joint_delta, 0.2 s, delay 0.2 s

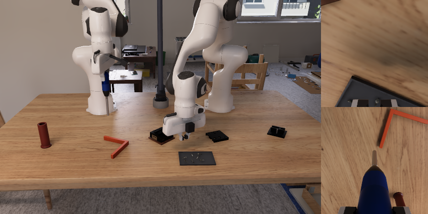R joints 15 -33 1 154 1 59 -64, 400 -260 309, 0 0 -100, 98 -17 0, 35. L joints 32 26 -1 129 0 26 58, 527 85 67, 2 1 -100, -45 89 0, 11. Camera 1541 -49 631, -92 3 -38, 3 100 0

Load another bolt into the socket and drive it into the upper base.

R500499500499500502500465 L512531433448571528712500
